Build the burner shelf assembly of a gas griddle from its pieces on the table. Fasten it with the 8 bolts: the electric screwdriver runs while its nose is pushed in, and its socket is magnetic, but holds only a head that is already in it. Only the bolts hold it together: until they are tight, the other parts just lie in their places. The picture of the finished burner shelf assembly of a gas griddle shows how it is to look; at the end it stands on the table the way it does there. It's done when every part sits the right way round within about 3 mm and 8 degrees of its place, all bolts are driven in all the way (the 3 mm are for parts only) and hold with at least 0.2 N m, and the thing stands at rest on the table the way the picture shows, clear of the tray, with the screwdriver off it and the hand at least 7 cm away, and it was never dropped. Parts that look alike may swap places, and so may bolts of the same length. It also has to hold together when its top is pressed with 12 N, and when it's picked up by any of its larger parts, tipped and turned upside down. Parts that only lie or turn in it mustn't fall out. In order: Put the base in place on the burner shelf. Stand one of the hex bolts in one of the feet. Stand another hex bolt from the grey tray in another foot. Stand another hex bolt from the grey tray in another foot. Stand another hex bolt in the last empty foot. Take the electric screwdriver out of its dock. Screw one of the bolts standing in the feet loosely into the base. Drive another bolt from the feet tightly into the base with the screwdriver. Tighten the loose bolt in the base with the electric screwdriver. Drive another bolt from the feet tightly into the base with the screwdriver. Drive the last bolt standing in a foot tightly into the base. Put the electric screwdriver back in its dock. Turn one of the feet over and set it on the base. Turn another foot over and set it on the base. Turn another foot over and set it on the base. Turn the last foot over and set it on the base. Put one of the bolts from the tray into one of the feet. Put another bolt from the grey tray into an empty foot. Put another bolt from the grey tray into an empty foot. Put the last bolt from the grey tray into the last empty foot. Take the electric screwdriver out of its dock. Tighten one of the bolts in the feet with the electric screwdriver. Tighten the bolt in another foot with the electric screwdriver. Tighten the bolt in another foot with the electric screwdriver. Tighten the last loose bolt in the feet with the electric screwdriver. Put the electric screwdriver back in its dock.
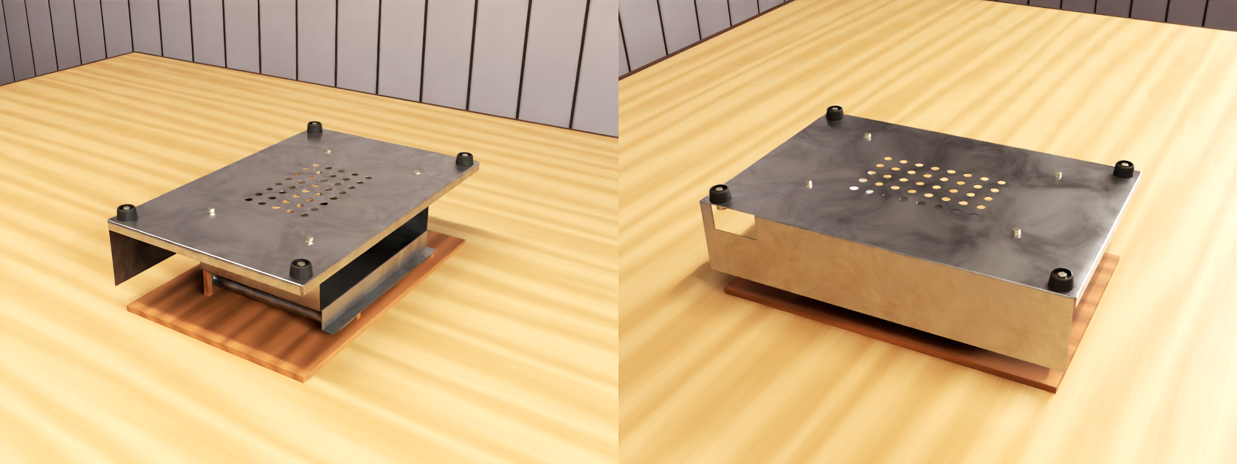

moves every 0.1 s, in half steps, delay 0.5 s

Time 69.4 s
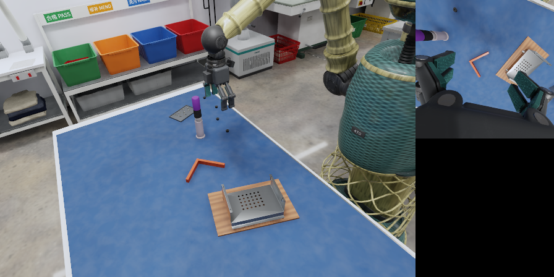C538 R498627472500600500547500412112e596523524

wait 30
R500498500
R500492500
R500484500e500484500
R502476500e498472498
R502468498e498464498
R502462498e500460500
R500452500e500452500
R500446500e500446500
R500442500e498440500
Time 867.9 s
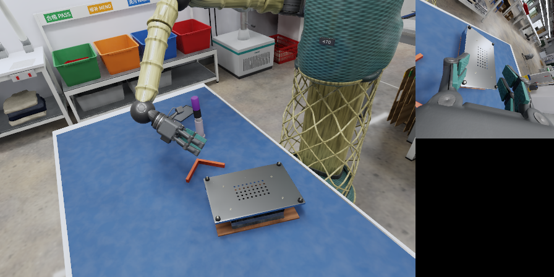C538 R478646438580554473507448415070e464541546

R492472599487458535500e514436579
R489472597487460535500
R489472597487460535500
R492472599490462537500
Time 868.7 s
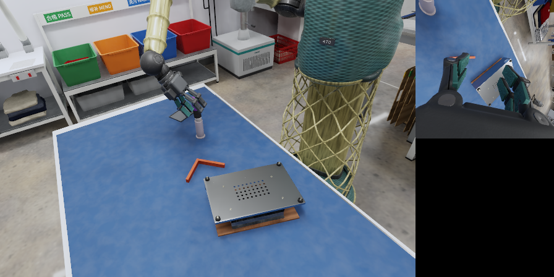C538 R473635479553585494574451454070e467516577

R493506593501478530500e540456554
R493542573502484522500
R497574549502490516500
R498592524e481512450
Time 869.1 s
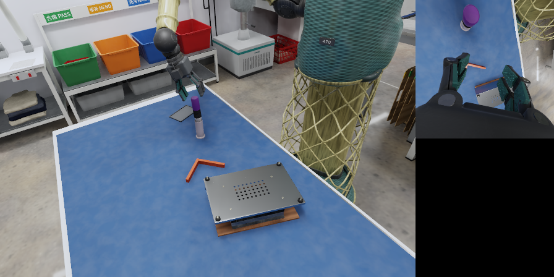C538 R472629500528596499594472479070e475502596

R501592506502498504500e470530443
R500582502
R500568504
R500552502e479524468
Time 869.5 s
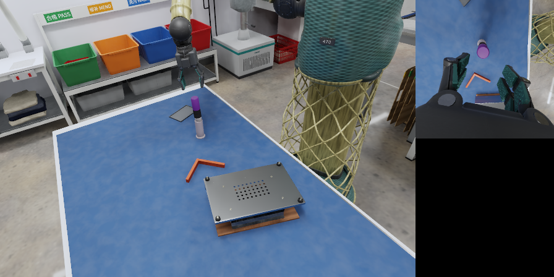C538 R470632520507600500600493496070e482494608

R502538500
R502522500
hold
hold
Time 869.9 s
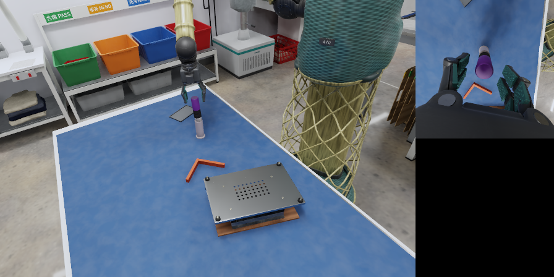C538 R470651523503600501600497498070e477499596

R502498500
hold
hold
hold
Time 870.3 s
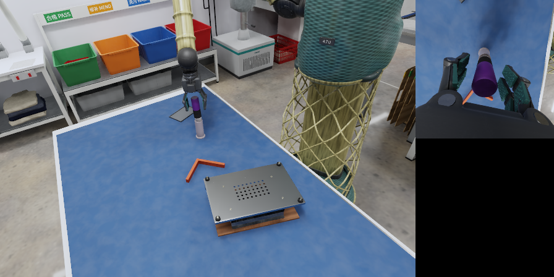C538 R470660523503600501600497498070e473503590

hold
hold
hold
hold
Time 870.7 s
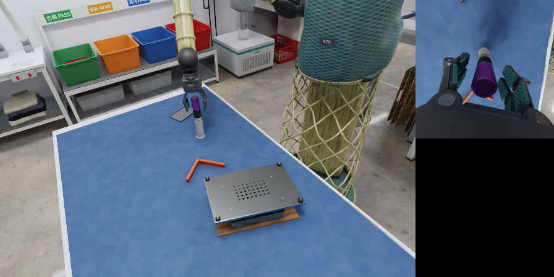C538 R470660523503600501600497498070e473503590

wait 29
R502506500
R502516500
R500524500
R500524500502500500500e491518487
R502524502
R502524502
R502516502
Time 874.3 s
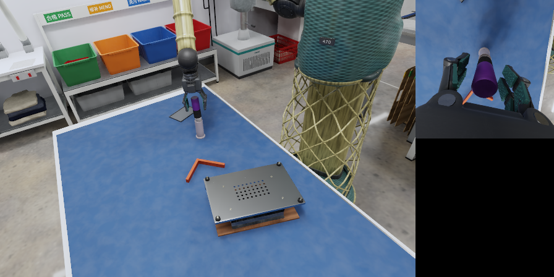C538 R470661523503600501600497498070e473503589

R502506500
R500500500500500500500
R500498500500500498460
R502498500500500500460
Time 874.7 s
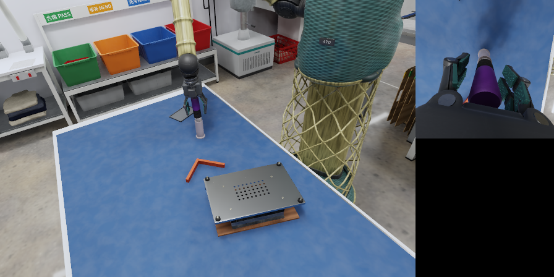C538 R470667523503600502600497498070e471508585

R502500500500500500460
R502500498500500500460
R502500498500500500490
R502500500500500500490
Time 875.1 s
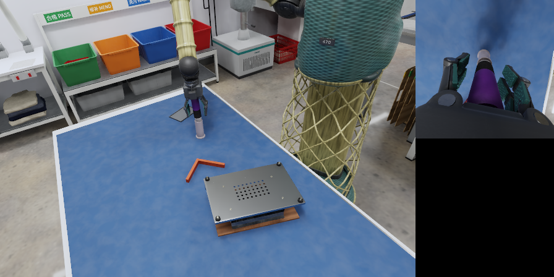C538 R470669524503600502600497498070e471508584

R500500500500500500490
hold
hold
hold
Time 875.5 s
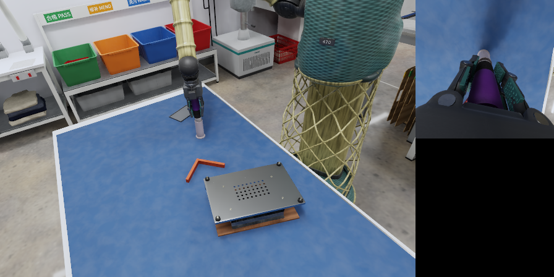C538 R470669524503600502600497498035e471508585

hold
hold
hold
hold
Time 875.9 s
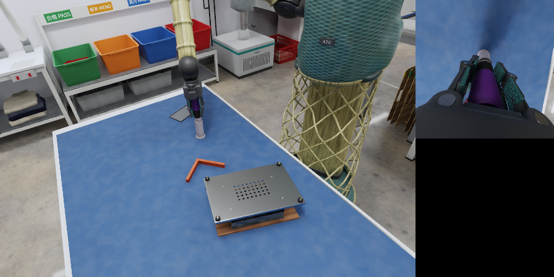C538 R470669524503600502600497498035e471508584

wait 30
R502494500
R502488500
R500472498
R502454498e511480531
R502436500
R502422500
R502412498e532462557
R504404498
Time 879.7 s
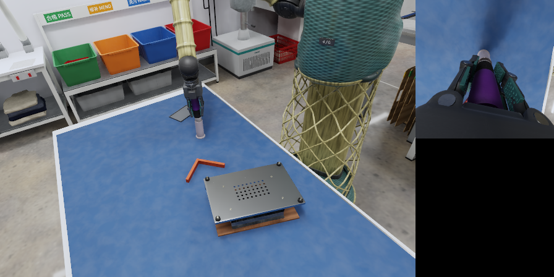C538 R470668524503600502600497498035e471507585

R505406487502496498500e531466547
R507412469500488498500
R510434441500466500500e506492497
R514460414498442500500
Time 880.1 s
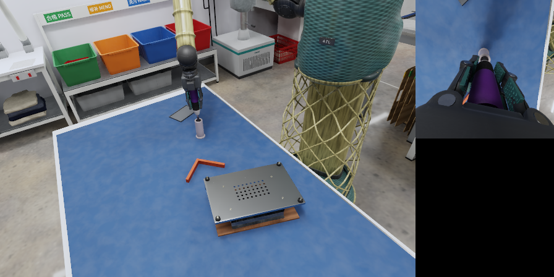C538 R470653524503600502600497498035e477498597

R515482404498426498500
R513492406498414498500e469536447
R513498408496410498500
R515500410494410499500
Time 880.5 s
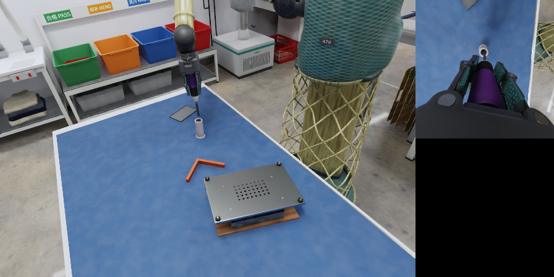C538 R471634519503600502600497505035e482493602

R515498410494410499500e476536442
R513498410496410498500
R513498412496410498500
R513498410496408498500e486536437
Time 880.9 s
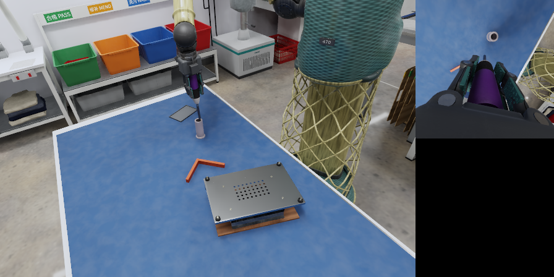C538 R473630501503600504585496553035e477497593

R513498410496410500500
R513500408496410500500
R513498406496408500500e493536432
R513498406496410500500
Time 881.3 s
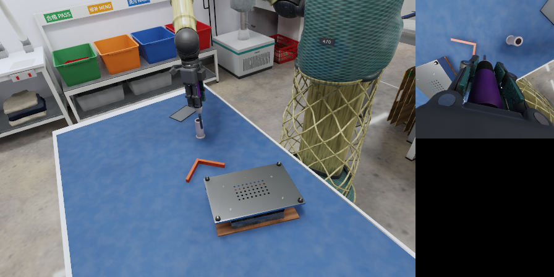C538 R476631482502600503533496594035e472504579

R515498406496422500500
R517496404496438500500
R513496412498462500500
R511498427498484500500e512522441
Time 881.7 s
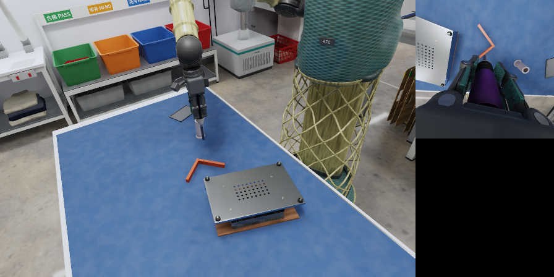C538 R479631462501600503465498594035e471511563

R507504451498494500500
R504512476
R501510490
hold
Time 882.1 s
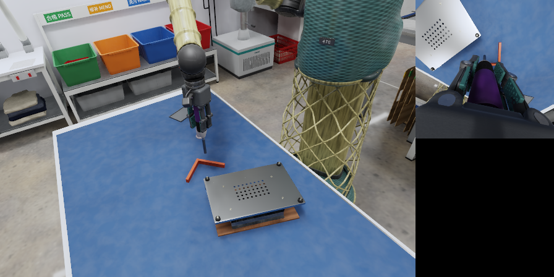C538 R482631441501600502419500558035e471518547

hold
hold
R502496500
hold
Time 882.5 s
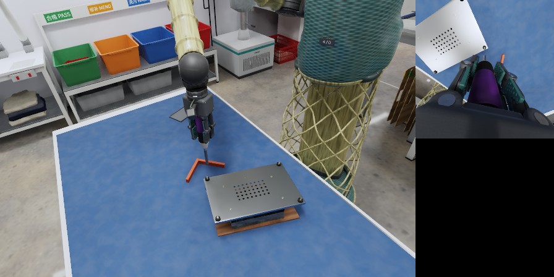C538 R483633430501600501414500551035e473522537

hold
Re509484493
Re524462482
R502496500e538446474
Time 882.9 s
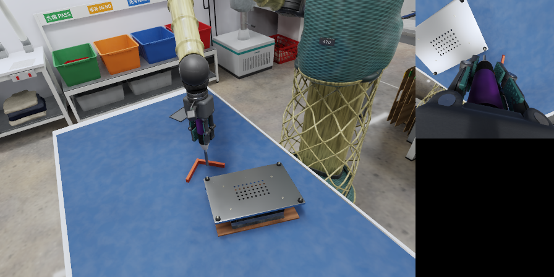C538 R483633429500600501414500551035e473522536

Re543444470
Re545446469
Re545450467
Re547454467
Re547458467
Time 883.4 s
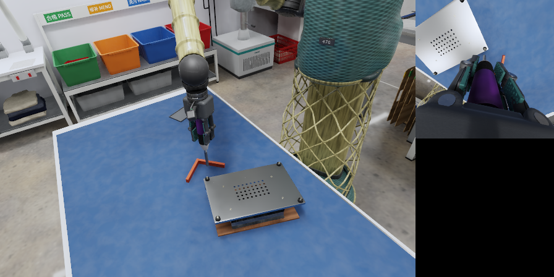C538 R483633429501600501414500552035e476518535

Re532474479
hold
hold
hold
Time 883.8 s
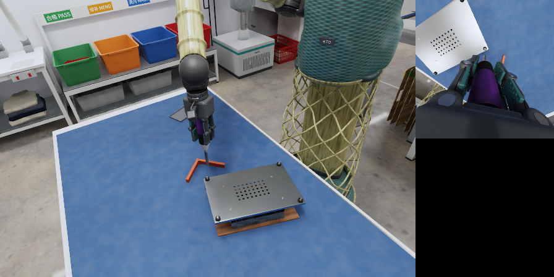C538 R483633429501600501414500552035e485507528

R500496500
hold
hold
hold
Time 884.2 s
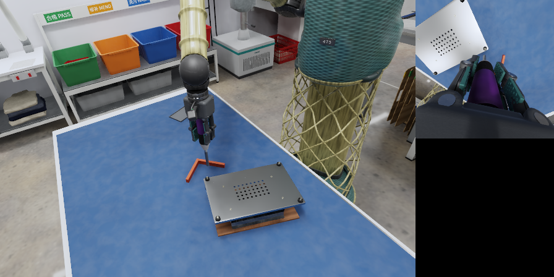C538 R483633429500600501414500552035e492501523

hold
hold
hold
hold
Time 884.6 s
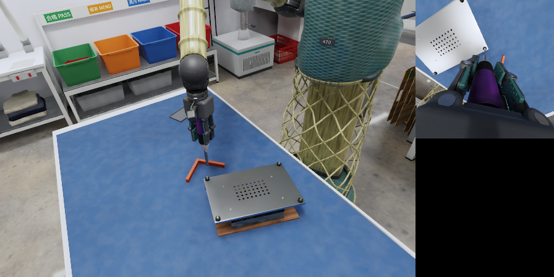C538 R483633429500600501414500552035e491501523

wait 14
R502498500
R502506498
R499516494498500500500
R499520492
R499520492
R499518494498500502500
R499518494
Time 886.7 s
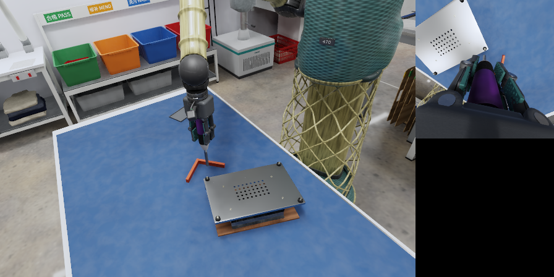C538 R483634429501600501414500552035e491502523

R499518494498500500500
R499518492498500500500
R500510496
hold
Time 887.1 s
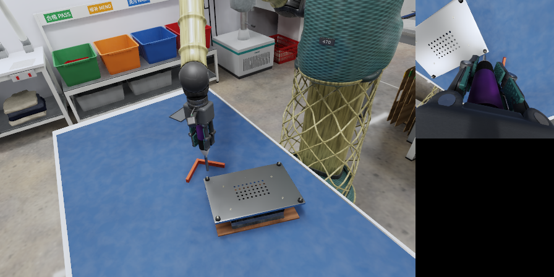C538 R483639428500600500414500552035e491504521

R502496500
R502496500
hold
hold
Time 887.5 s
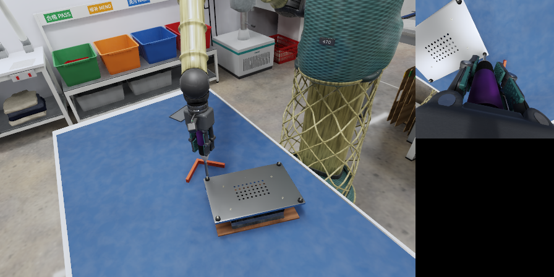C538 R482643426500600499414501552035e491507519

hold
hold
R500496498
hold
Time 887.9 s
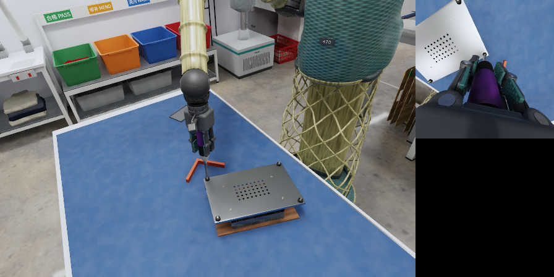C538 R482643426500600499414500552035e491507518

hold
hold
hold
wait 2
R502498500
